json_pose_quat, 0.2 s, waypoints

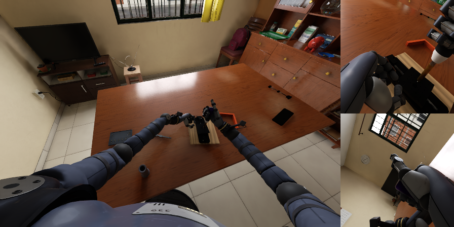R 574 -95 209, -9 96 26, 99 7 11, 0, tips 66 96 78, 21 38 80, 5 37 77, -11 34 72, -28 41 72. L 589 -82 48, -21 -79 -57, -97 26 0, 3, tips 17 -34 106, 18 -60 108, 6 -43 74, -10 -41 66, -21 -39 60. Base. Head 9 50. Camera 126 12 695, 63 10 -77, 16 -99 0
{"right": {"position": [0.574, -0.095, 0.209], "rotation": [0.557, -0.384, -0.473, -0.564], "gripper": 0.000, "thumb": [0.066, 0.096, 0.078], "index": [0.021, 0.038, 0.080], "middle": [0.005, 0.037, 0.077], "ring": [-0.011, 0.034, 0.072], "little": [-0.028, 0.041, 0.072]}, "left": {"position": [0.589, -0.082, 0.048], "rotation": [0.366, 0.539, -0.704, 0.282], "gripper": 0.003, "thumb": [0.017, -0.034, 0.106], "index": [0.018, -0.060, 0.108], "middle": [0.006, -0.043, 0.074], "ring": [-0.010, -0.041, 0.066], "little": [-0.021, -0.039, 0.060]}, "base": [0.000, 0.000, 0.000], "head": [0.163, 0.873]}

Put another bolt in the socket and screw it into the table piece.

{"right": {"position": [0.574, -0.095, 0.208], "rotation": [0.561, -0.386, -0.467, -0.564], "thumb": [0.064, 0.095, 0.080], "index": [0.021, 0.038, 0.075], "middle": [0.005, 0.039, 0.072], "ring": [-0.011, 0.036, 0.067], "little": [-0.028, 0.041, 0.071]}, "left": {"gripper": 0.002, "thumb": [0.018, -0.034, 0.106], "middle": [0.007, -0.044, 0.074]}, "head": [0.161, 0.873]}
